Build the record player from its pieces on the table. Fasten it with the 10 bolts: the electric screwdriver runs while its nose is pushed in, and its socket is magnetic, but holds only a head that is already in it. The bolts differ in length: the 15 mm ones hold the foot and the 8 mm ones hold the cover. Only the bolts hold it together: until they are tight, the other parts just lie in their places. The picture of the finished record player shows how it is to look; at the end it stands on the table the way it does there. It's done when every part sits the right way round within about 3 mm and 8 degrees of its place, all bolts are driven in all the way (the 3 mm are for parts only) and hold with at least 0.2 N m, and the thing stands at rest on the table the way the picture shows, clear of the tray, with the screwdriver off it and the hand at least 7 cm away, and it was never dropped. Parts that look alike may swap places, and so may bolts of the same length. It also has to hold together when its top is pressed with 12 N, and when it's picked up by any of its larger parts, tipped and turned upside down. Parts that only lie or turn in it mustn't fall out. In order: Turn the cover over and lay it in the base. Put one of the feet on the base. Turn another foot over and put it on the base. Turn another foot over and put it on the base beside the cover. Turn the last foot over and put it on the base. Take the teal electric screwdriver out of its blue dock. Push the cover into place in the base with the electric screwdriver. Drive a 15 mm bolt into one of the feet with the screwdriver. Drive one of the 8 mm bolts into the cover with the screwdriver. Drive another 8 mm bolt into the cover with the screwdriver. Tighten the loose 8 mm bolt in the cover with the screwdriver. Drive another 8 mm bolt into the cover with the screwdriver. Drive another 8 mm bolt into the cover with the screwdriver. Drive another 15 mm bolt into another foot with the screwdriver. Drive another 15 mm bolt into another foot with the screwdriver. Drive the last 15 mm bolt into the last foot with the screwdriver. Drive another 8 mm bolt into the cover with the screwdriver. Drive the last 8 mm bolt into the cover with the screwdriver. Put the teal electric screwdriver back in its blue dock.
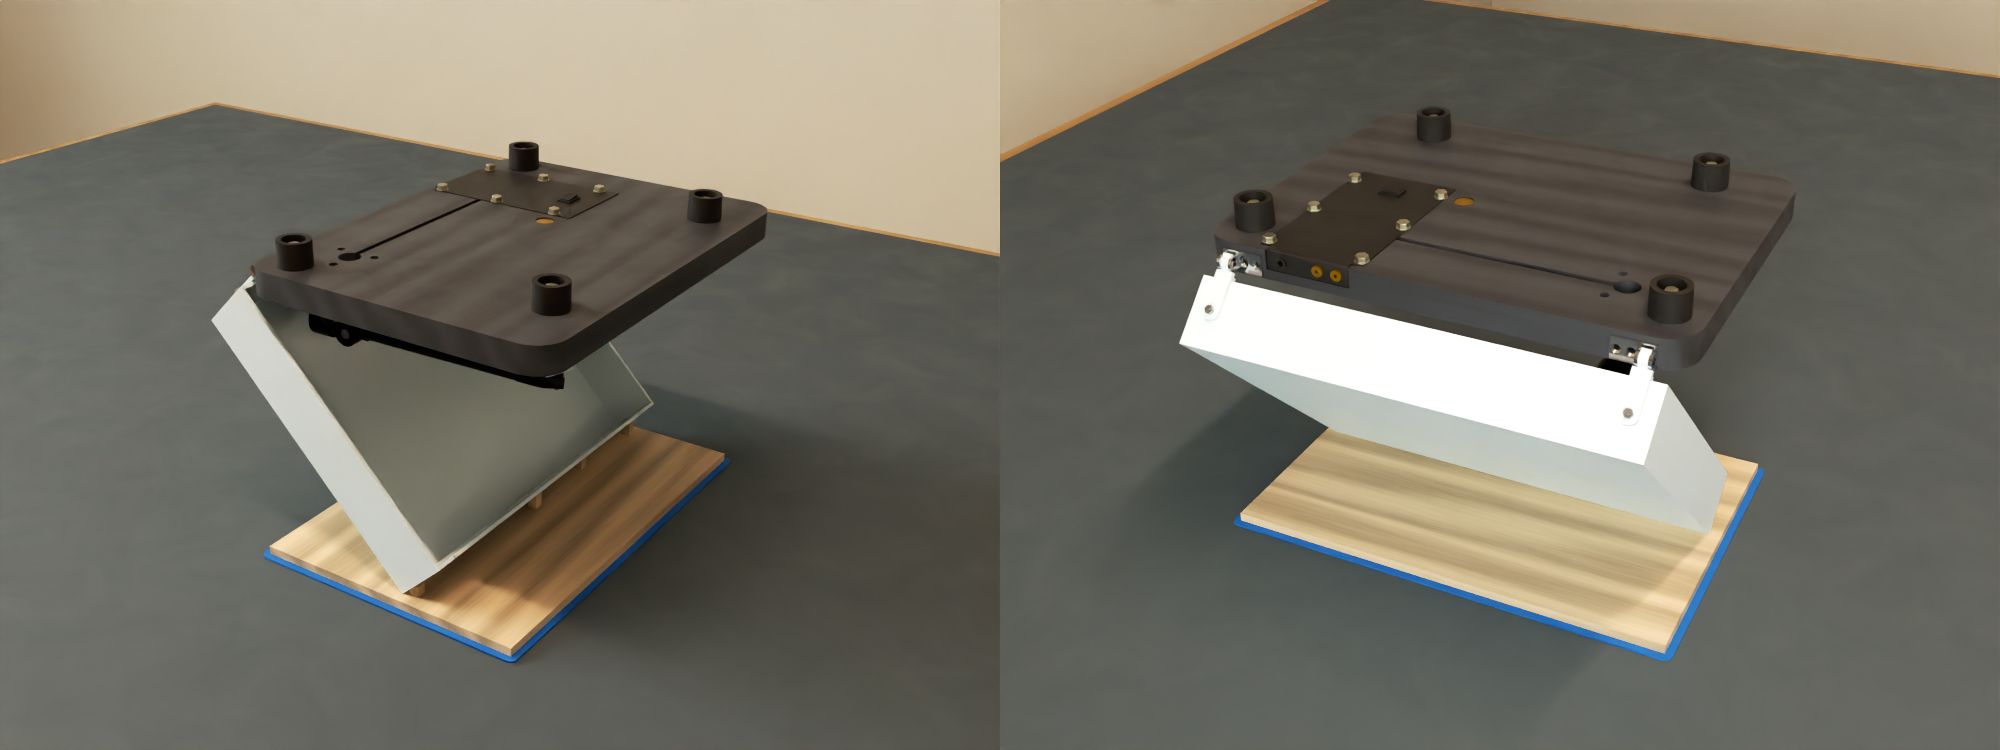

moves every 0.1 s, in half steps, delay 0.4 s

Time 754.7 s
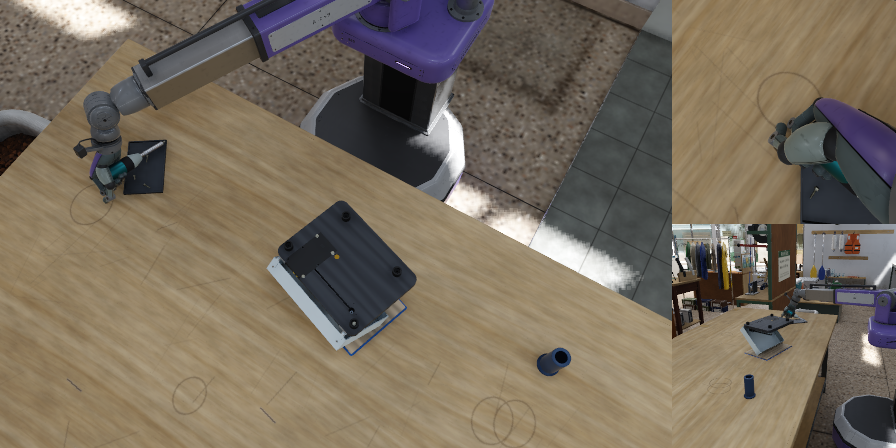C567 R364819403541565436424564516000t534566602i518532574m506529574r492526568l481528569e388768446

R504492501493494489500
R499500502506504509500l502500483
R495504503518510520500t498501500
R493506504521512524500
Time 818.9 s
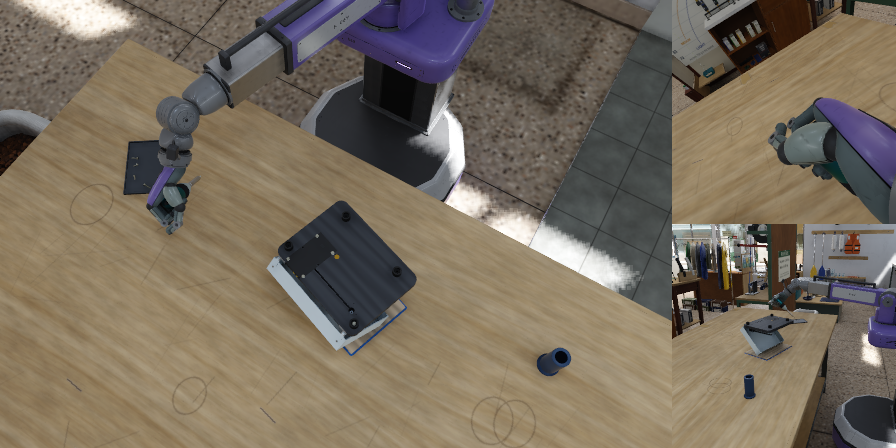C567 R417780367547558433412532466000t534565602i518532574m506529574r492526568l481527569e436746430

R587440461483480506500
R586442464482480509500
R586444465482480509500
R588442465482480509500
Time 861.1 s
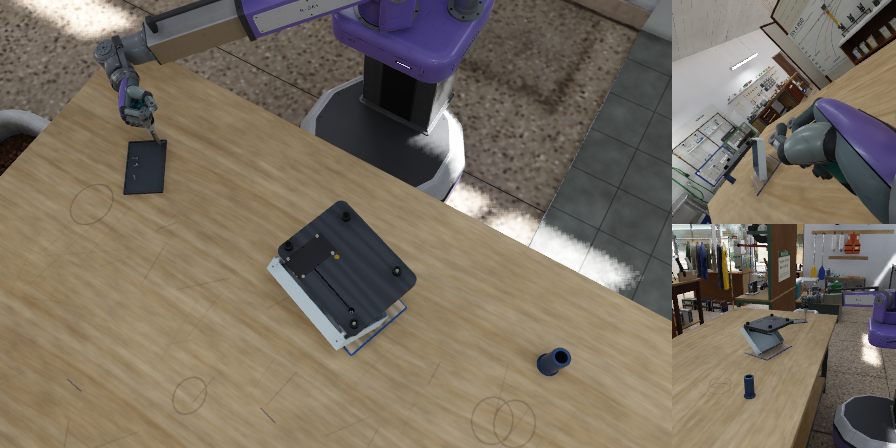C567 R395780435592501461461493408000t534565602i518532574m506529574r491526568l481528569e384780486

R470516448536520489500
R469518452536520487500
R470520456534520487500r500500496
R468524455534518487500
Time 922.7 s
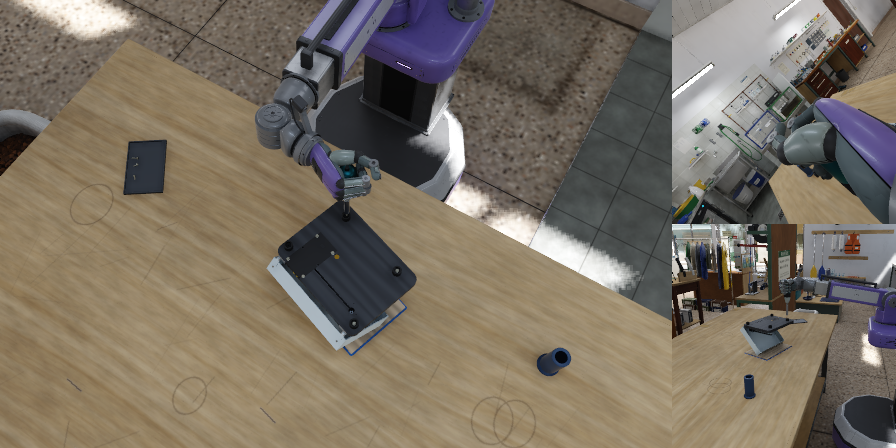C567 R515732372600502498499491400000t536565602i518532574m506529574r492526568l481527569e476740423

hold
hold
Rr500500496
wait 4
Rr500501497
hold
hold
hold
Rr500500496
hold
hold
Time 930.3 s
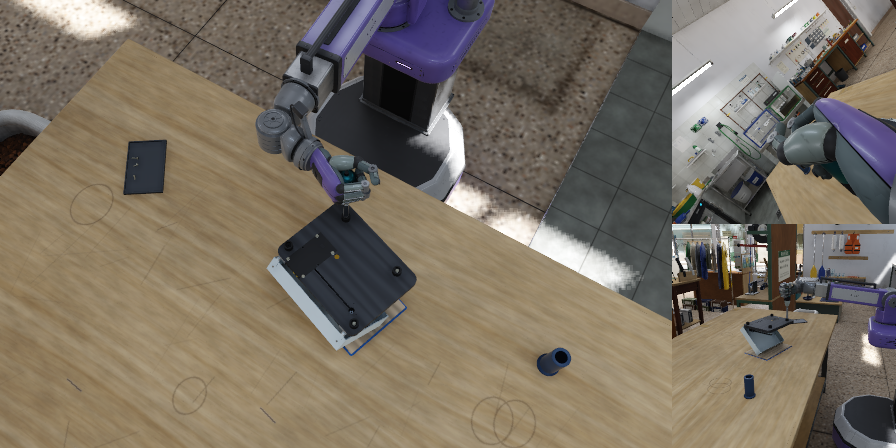C567 R514737372600503498499492400000t536565602i518532574m506529574r492526568l481528569e476744423

R499500502
R499502502
R499504502
Rr500501497
R500502502
hold
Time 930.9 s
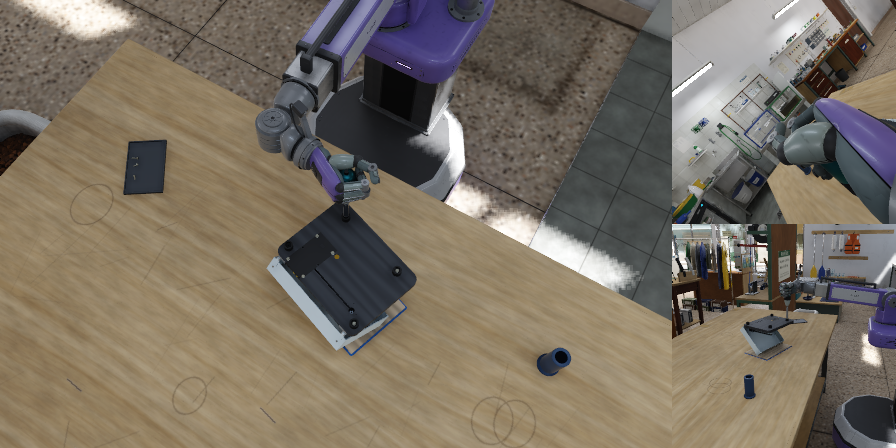C567 R514736373600502498499492400000t536565602i518532574m506529574r492526568l480527569e476743424

hold
Rr499500496
hold
hold
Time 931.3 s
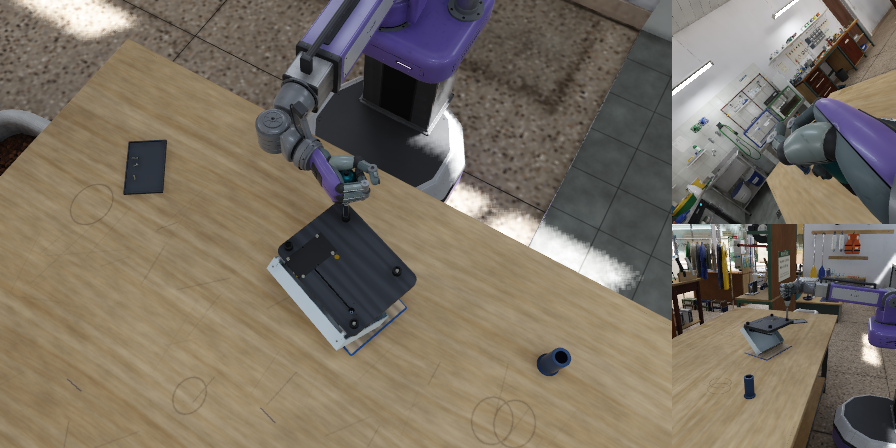C567 R514737373600503498499491400000t536565602i518532574m506529574r492526568l481528569e476744423

Rl502500483
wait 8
Rr500500496
R499502502l501500484
R499504502
hold
Rr500499497
R499504502
hold
R498504500
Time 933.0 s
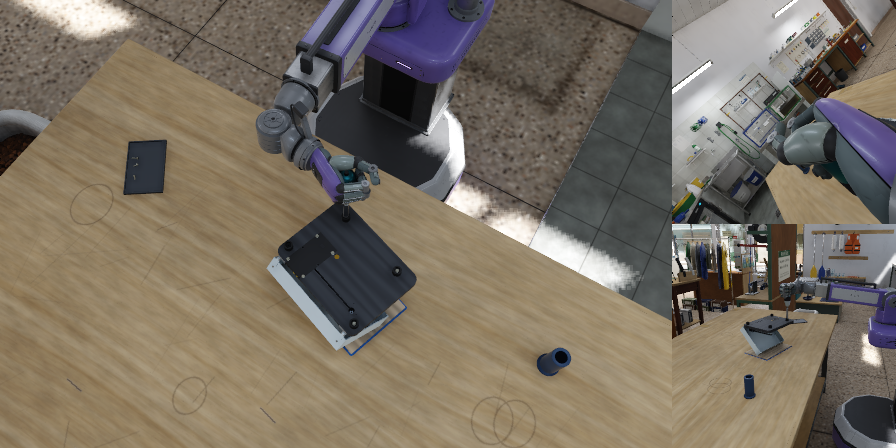C567 R514737373600503498499491400000t536565602i518532574m506529574r492526568l481528569e476744424

R498504500t498501500
hold
R499504502
Rt498502499r499500496
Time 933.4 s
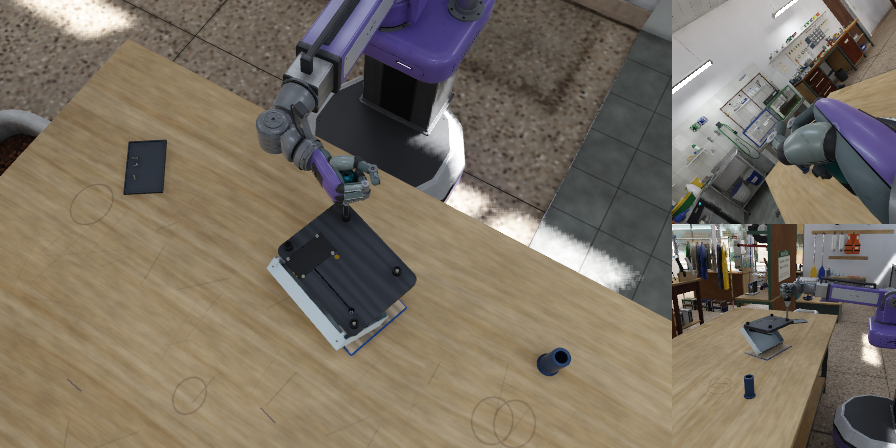C567 R515738373600503498499491400000t536565602i518532574m506529574r492526568l481528569e476744424

R498504500l501500483
R498504500
Rt498502499
R498504500
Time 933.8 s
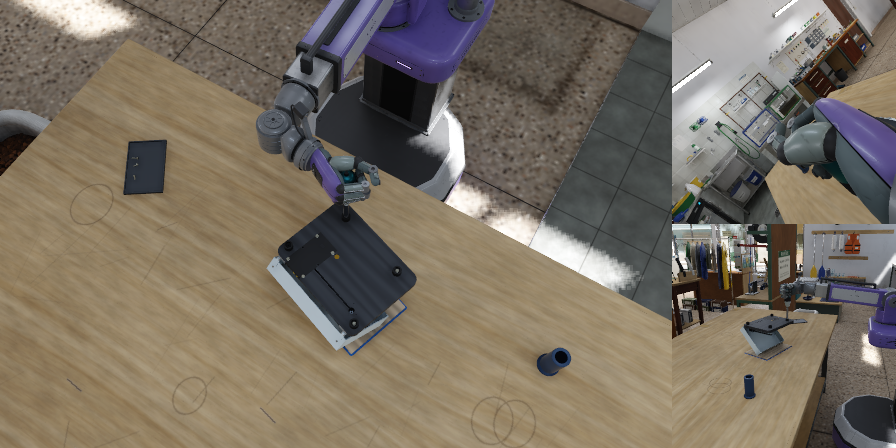C567 R515738373600504498499491400000t535564602i518532574m506529574r492526568l481528569e476744424

R498506500
Rt498502499
Rr499501497
Rl502500483
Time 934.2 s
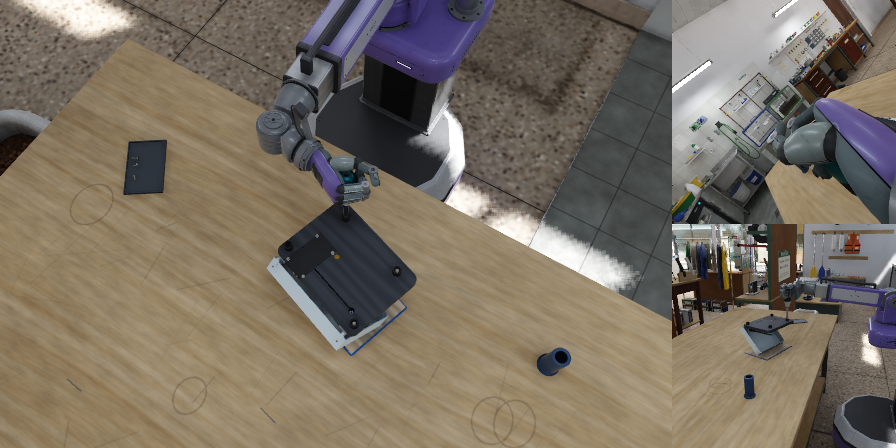C567 R515738373600504498499491400000t535565602i518532574m506529574r492526568l481528569e476745424

hold
R499504502
hold
R498506500
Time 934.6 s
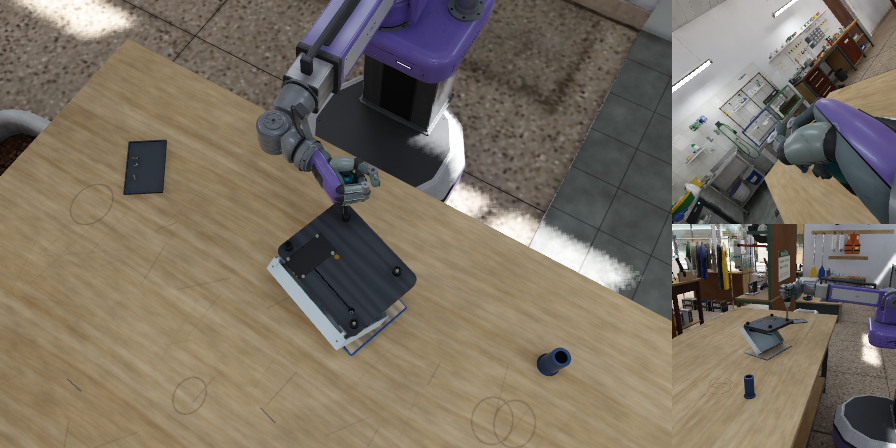C567 R515739373600504498499491400000t535565602i518532574m506529574r492526568l481528569e476745423

Rt497502499
R498504500r500500497l501500483
hold
R498504500
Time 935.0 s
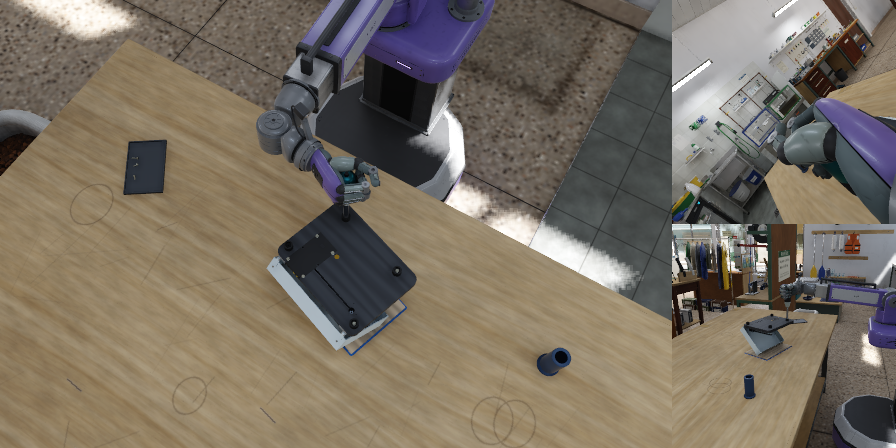C567 R515739373600504498499491400000t535565602i518532574m506529574r492526568l481528569e476745424

Rt498502498
R498504500
R498506500
Rr499499497
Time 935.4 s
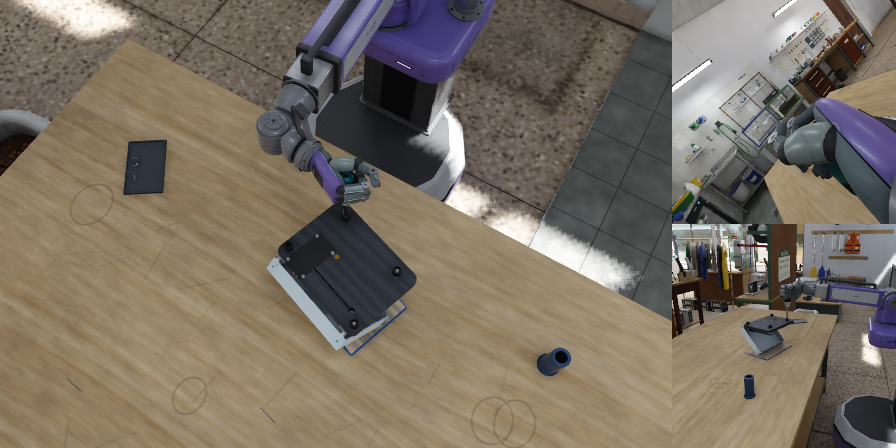C567 R515739373600504498499491400000t534565602i518532574m506529574r492526568l481528569e476745424

Rt499502500
R498504500l500499484
hold
Rr499500497
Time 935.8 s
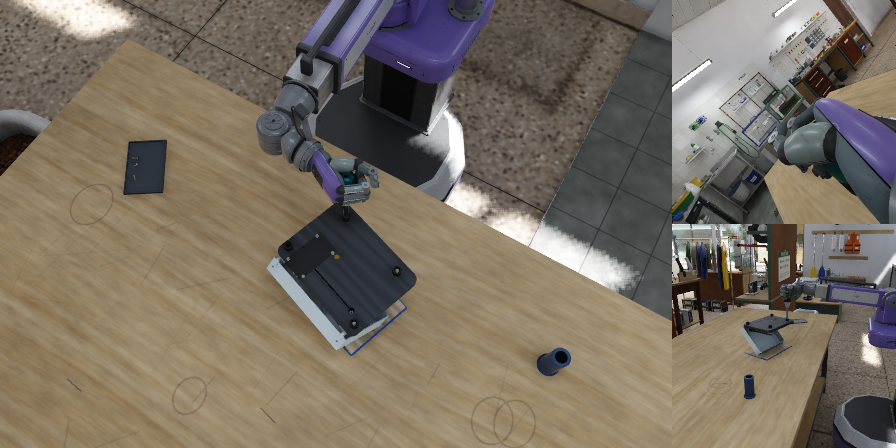C567 R515739373600504498499491400000t534566601i518532574m506529574r492526568l482528569e476745423

R499504502
Rl501500483
R498506500
hold
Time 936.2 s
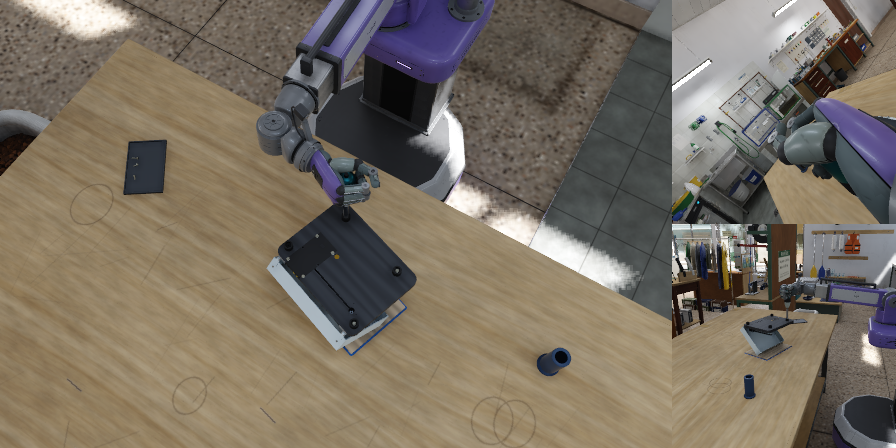C567 R515740373600504499499491400000t534565602i518532574m506529574r492526568l481527569e476745423

R498504500l501500483
hold
hold
R498504500
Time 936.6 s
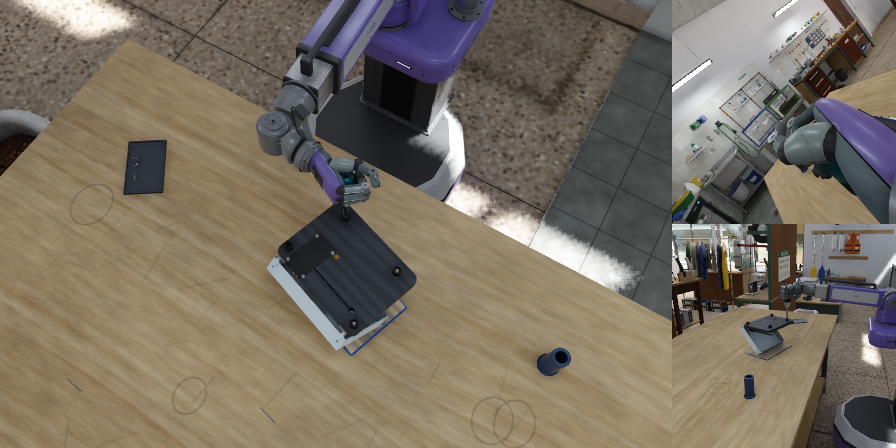C567 R515740373600504499499491400000t534565602i518532574m506529574r492526568l481528569e476746423

R498506500l502500483
hold
R499504502
hold
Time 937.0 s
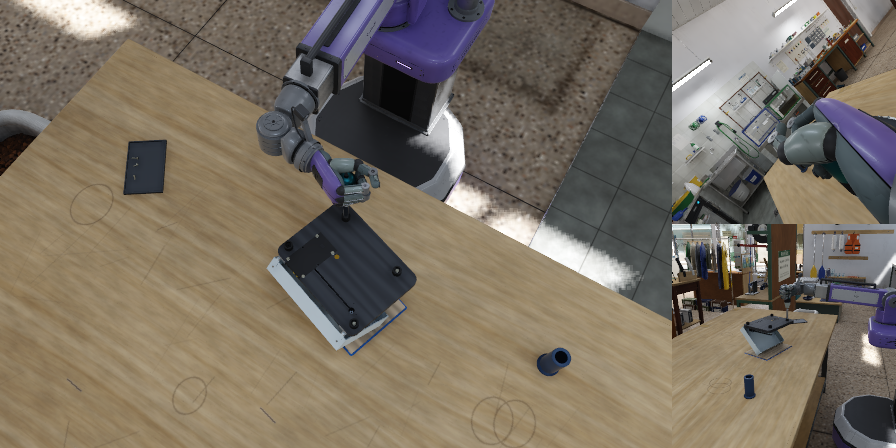C567 R515740373600504499499491400000t534565602i518532574m506529574r492526568l481528569e476746423

R498504500
Rt498502498l501500483
hold
hold
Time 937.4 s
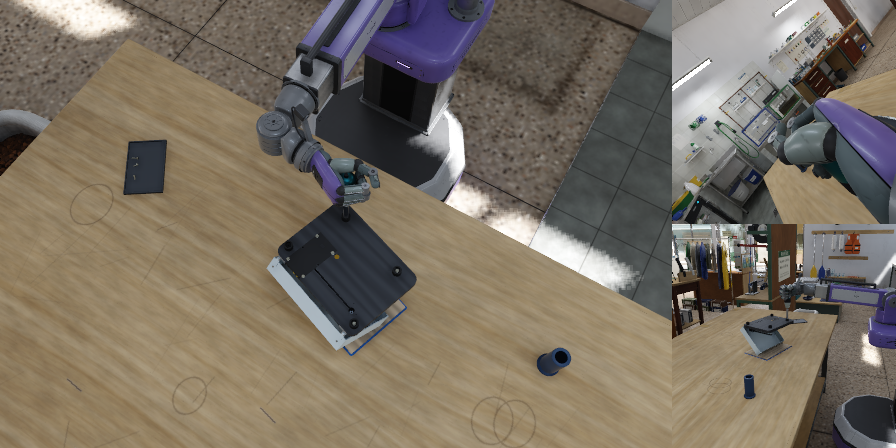C567 R515740373600505499499491400000t534565602i518532574m506529574r492526568l482528569e476746423

hold
hold
Rr499501497
Rt499502500
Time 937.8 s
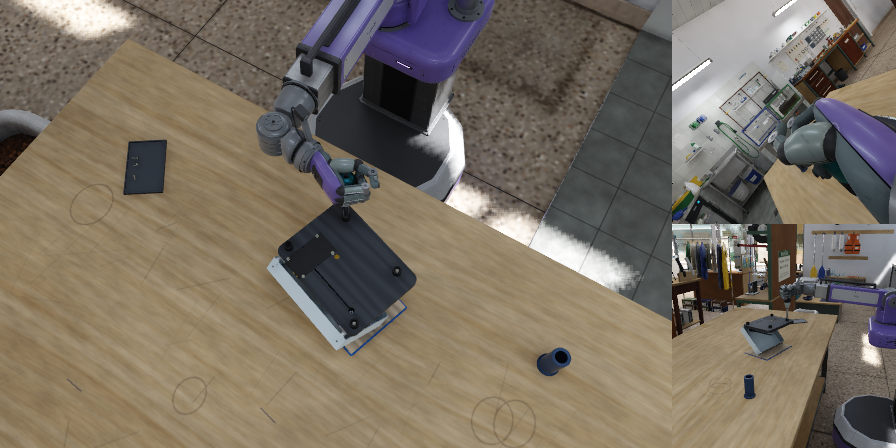C567 R515740373600504499499491400000t534566601i518532574m506529574r492526568l482528569e476746423

hold
Rt499501500r499500497
hold
Rt498502499
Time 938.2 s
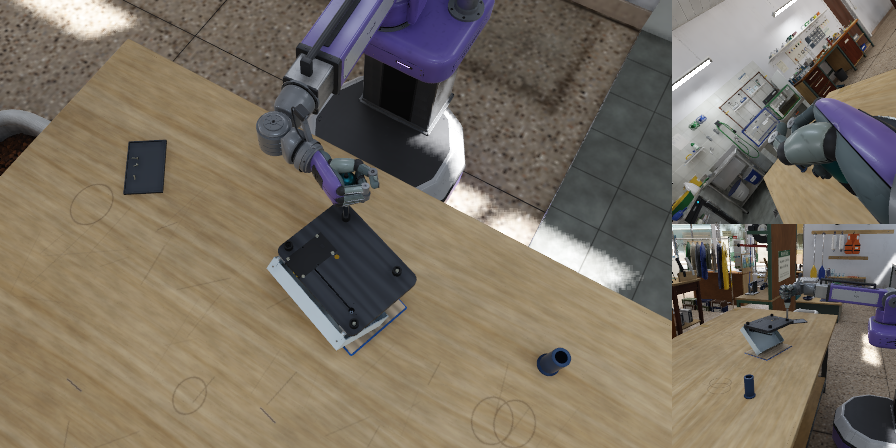C567 R515740373600504499499491400000t534566601i518532574m506529574r492526568l482528569e476746423

hold
hold
hold
hold
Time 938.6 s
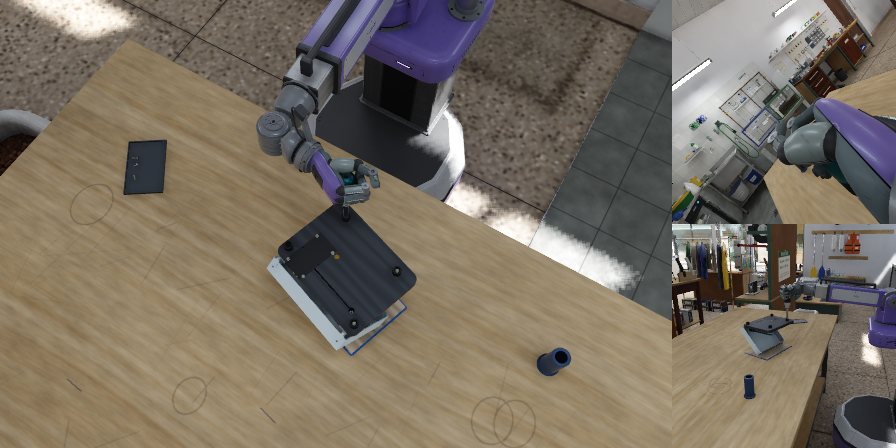C567 R515740373600504499499491400000t535565602i518532574m506529574r492526568l482528569e476746423

hold
hold
hold
hold
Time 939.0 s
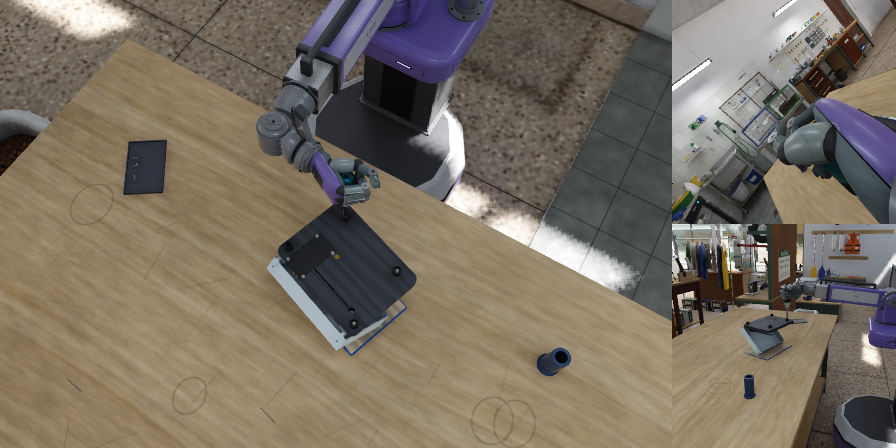C567 R515740373600504499499491400000t534565602i518532574m506529574r492526568l482528569e476746423

Rl500499484
Rt498502498r499499497
hold
hold
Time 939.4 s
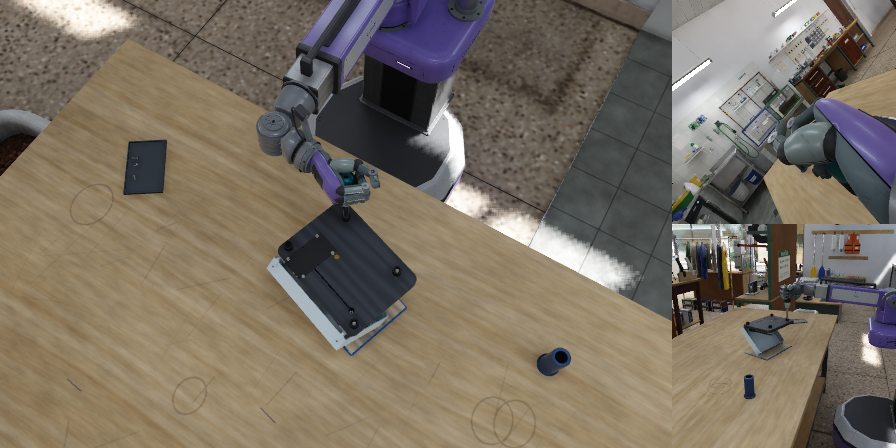C567 R515740373600504499499491400000t534565602i518532574m506529574r492526568l482528569e476746423

Rl501500483
Rr499500497
Rt499502500
hold
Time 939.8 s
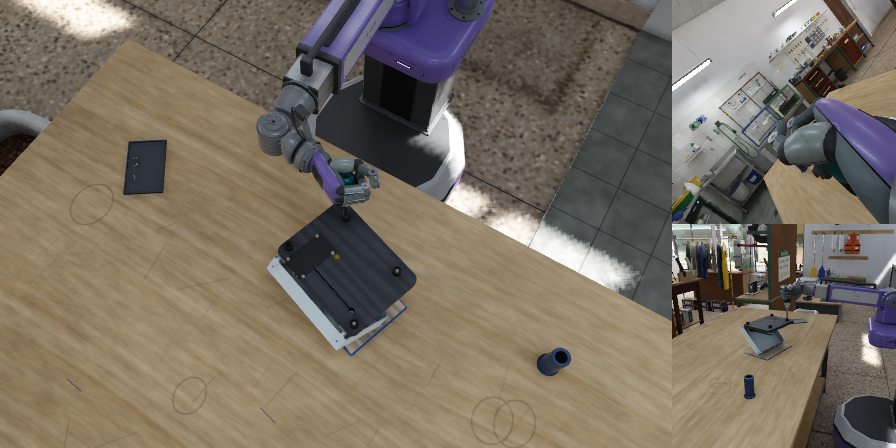C567 R515740373600504499499491400000t534565601i518532574m506529574r492526568l481527569e476746423

hold
hold
Rt499502499l502500483
hold
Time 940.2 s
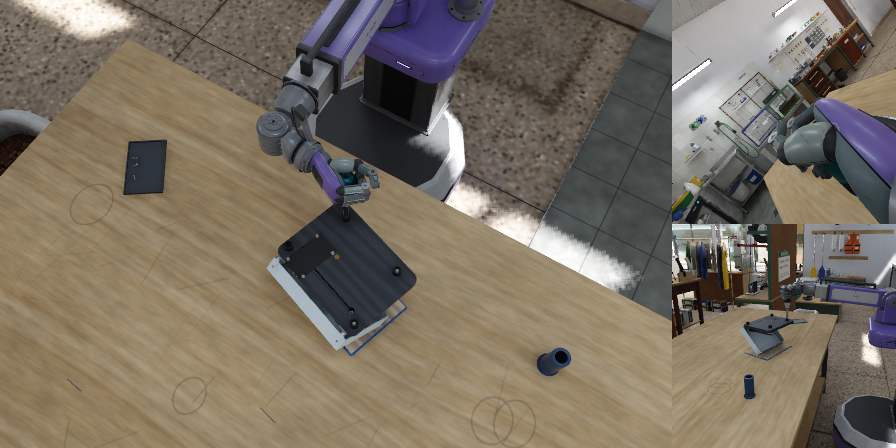C567 R515740373600504499499491400000t534565601i518532574m506529574r492526568l481528569e476746423

hold
hold
hold
Rl501500483
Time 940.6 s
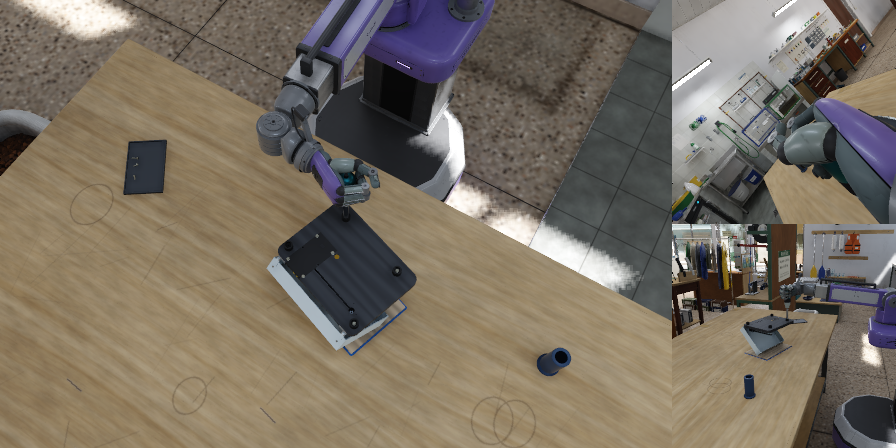C567 R515740373600504499499491400000t535565602i518532574m506529574r492526568l481528569e476746423

hold
Rt499502498
hold
hold
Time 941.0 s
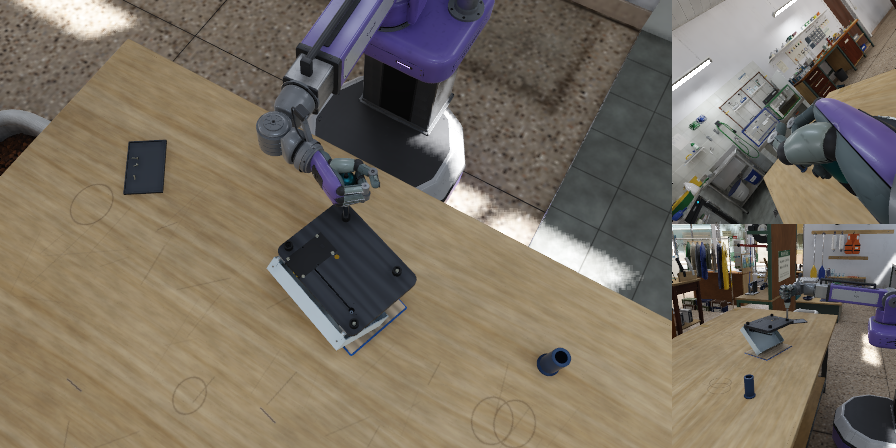C567 R515740373600504499499491400000t535565602i518532574m506529574r492526568l482528569e476746423

hold
hold
hold
Rt499502500r500501497
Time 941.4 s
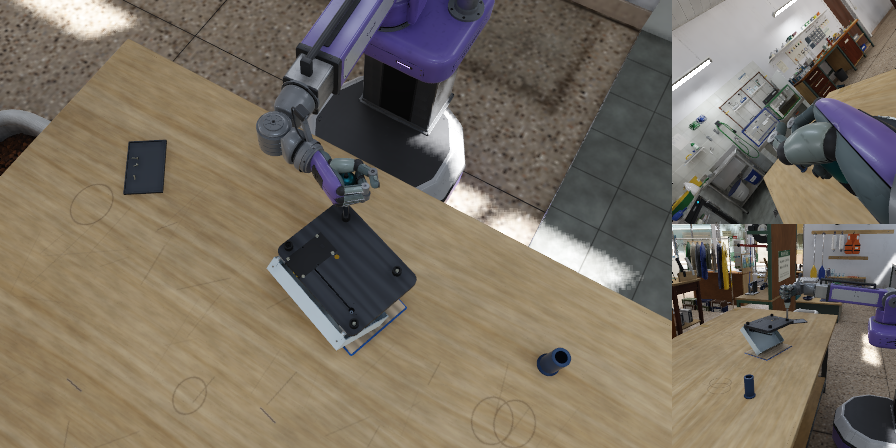C567 R515740373600504499499491400000t535566601i518532574m506529574r492526568l481528569e476746423

hold
hold
Rt499502499r499500497
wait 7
Rt499502498
hold
Rr499499497
hold
hold
hold
Rt499501500
Rr498500497
hold
hold
hold
Rr499500497
hold
hold
hold
hold
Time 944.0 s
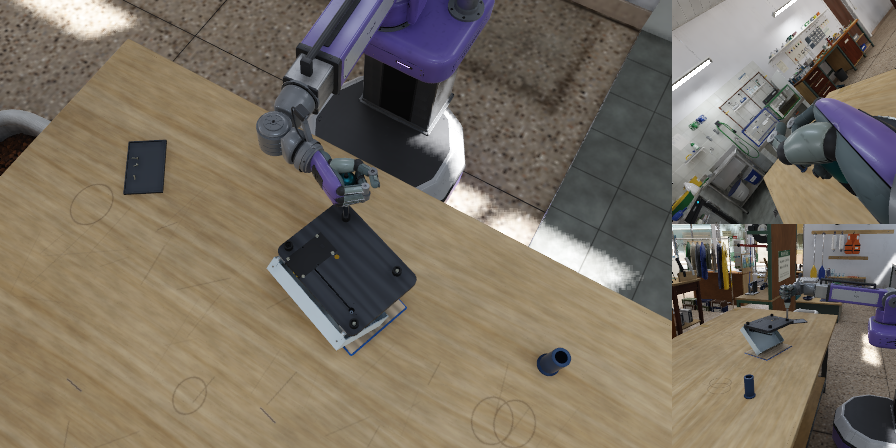C567 R515740373600504499499491400000t535565602i518532574m506529574r491526568l481528569e476746423

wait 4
Rr500500497
hold
R499502502
R499498502
R499490502
R495484503l500499484
R487480505501502498500t499501500r499500497
R476478510
R461484518500502502500
R444492525500504502500t499501500l502500483
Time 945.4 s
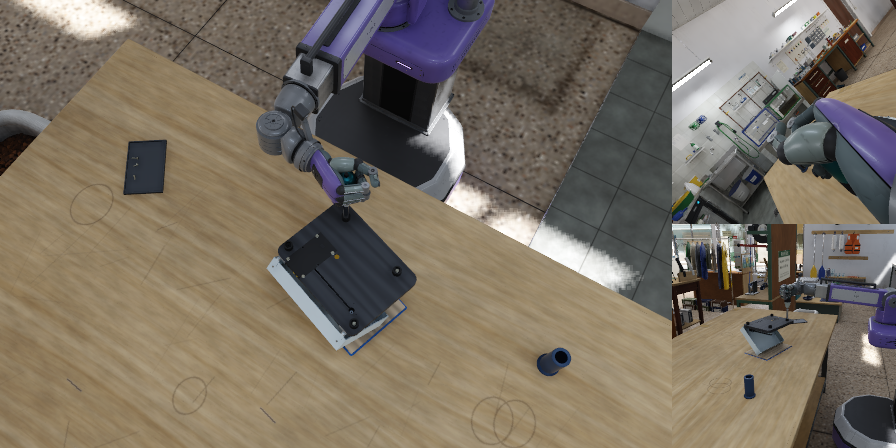C567 R515739373600504499499491400000t535565602i518532574m506529574r492526568l481528569e476745424

R426500532500504502500t499500500
R409510538501504504500r500501496
R401518542501504504500
R400524544501504504500
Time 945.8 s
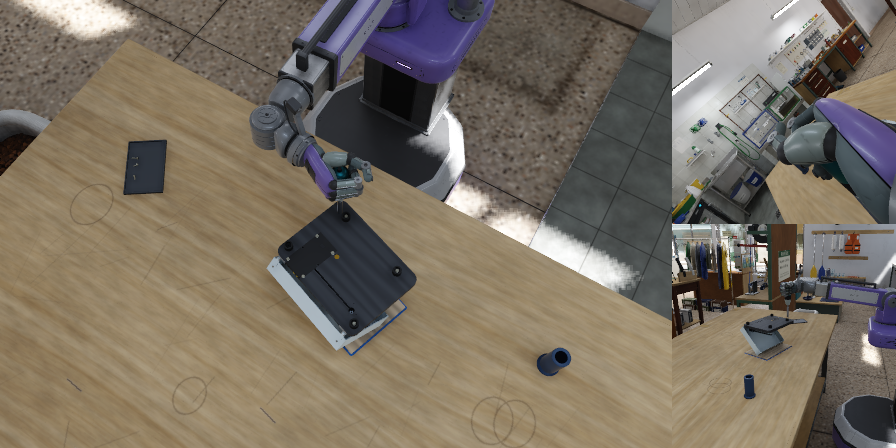C567 R510736374600503497498492400000t535565602i518532574m506529574r491526569l480527569e473743425

R401526542500504502500
R403528539500504502500
R403528539500506500500
R403530541500506500500r500500496
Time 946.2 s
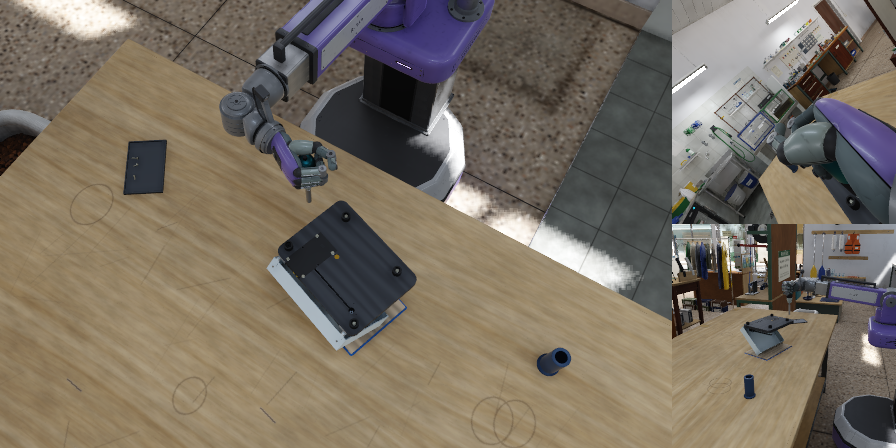C567 R493738381600504494494493400000t535564602i518532574m506529574r491526569l481527569e460744432

R401532542500506500500
R401532542500504502500
R399534542499504502500
R401532542499506502500
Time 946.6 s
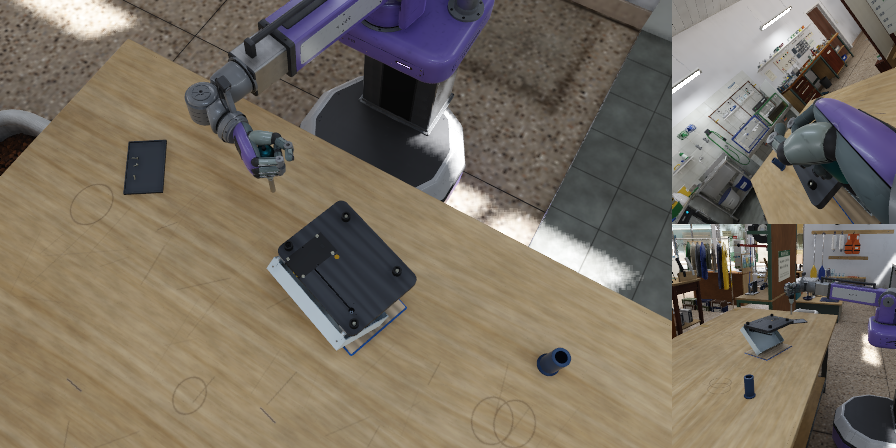C567 R474744389599504490490493401000t535564602i518532574m506529574r491526569l481527569e444748439

R403530539498506500500
R403528539500506500500
R405526539500506502500
R405526539500506502500
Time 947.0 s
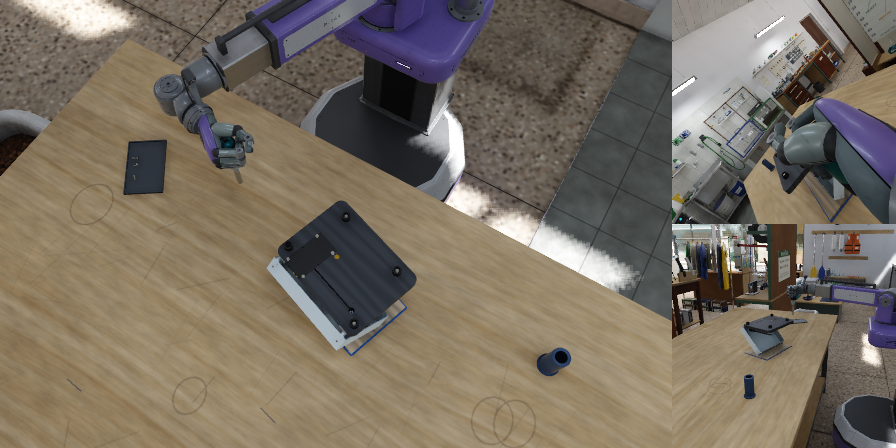C567 R454751397599504486486493401000t535564602i518532574m506529574r492526568l481527569e428754447

R405528539499506502500
R405528541499508502500
R406528543499508502500
R404528543500508502500
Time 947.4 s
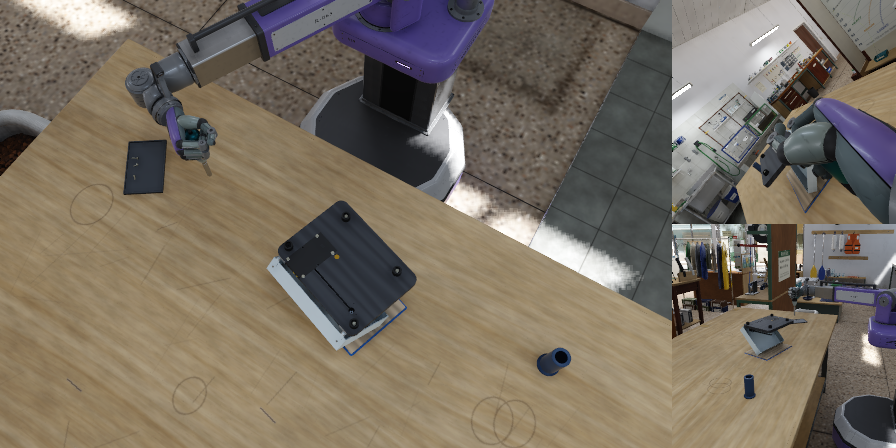C567 R434757405598503481481493402000t535564602i518532574m506529574r492526568l481527569e412760454

R404528545500508502500
R409528546500506500500
R411528546500506500500
R419528537500506500500
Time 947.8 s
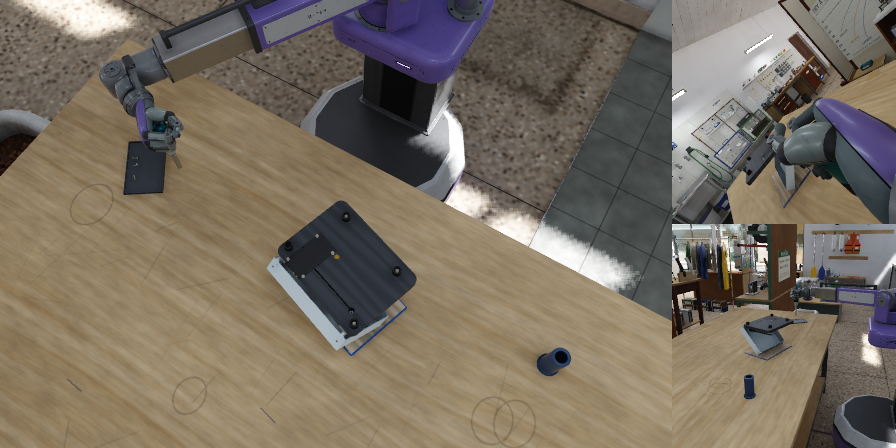C567 R415763413597503476476491403000t535564602i518532574m506529574r492526568l481527569e396765462

R431530530500506500500
R448530524500506500500
R467526515
R482520509
